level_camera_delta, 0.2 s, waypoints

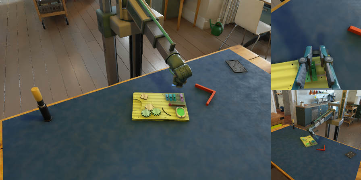R 250 785 919, 10 80 60, 99 0 -16, 17. Base. Camera 872, 0 67 74, 100 0 0

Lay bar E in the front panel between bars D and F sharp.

R501498489500456500497 B500501500
